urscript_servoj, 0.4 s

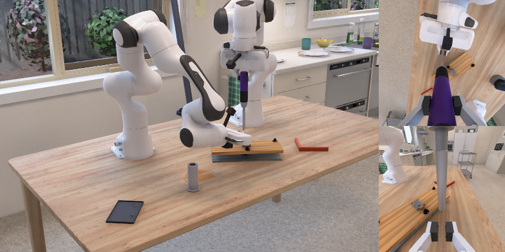R joints -30 25 35 134 76 69 28, 512 -141 173, -8 98 -19, 100 8 0, 10. L joints 45 17 2 86 -1 76 -27, 510 -117 397, 1 0 -100, -96 -27 0, 30. Camera 1762 -1279 768, -77 55 -31, 59 81 -2
servoj([-0.5218, 0.4334, 0.6074, 2.3376, 1.3341, 1.1997, 0.4900]) # right
rq_move(222) # right
servoj([0.7889, 0.3001, 0.0308, 1.5011, -0.0094, 1.3302, -0.4769]) # left
rq_move(158) # left

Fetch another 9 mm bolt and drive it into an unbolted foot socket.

servoj([-0.5329, 0.4239, 0.5985, 2.3376, 1.3119, 1.2160, 0.4856]) # right
servoj([0.7915, 0.2819, 0.0347, 1.5244, -0.0094, 1.3251, -0.4790]) # left
rq_move(255) # left
